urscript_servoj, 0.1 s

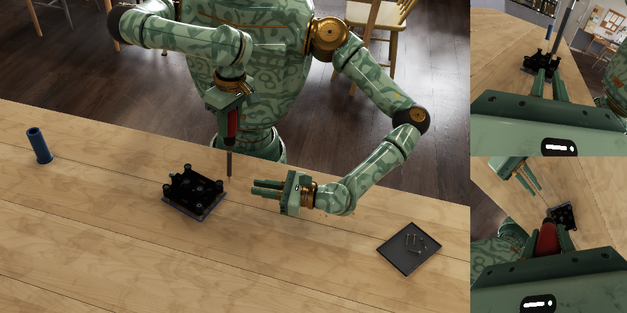R joints 124 -1 -89 78 -108 115 -24, 470 72 285, 0 1 -100, 91 -41 0, 34. L joints 64 60 -78 95 -33 61 -121, 474 151 101, 0 -99 -14, -100 -1 9, 17. Torso joints 232. Base. Camera 1168 294 917, -68 -20 -71, -30 95 2
servoj([2.1588, -0.0213, -1.5586, 1.3558, -1.8921, 2.0154, -0.4275]) # right
rq_move(175) # right
servoj([1.1134, 1.0403, -1.3664, 1.6560, -0.5678, 1.0682, -2.1141]) # left
rq_move(217) # left
set_torso([0.232])
set_base([0.000, 0.000, 0.0000])

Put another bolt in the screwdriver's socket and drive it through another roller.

servoj([2.1360, 0.0714, -1.5562, 1.4836, -1.8888, 2.0038, -0.5415]) # right
rq_move(255) # right
servoj([1.1908, 1.0935, -1.4519, 1.6280, -0.6198, 1.1122, -1.9086]) # left
set_torso([0.238])
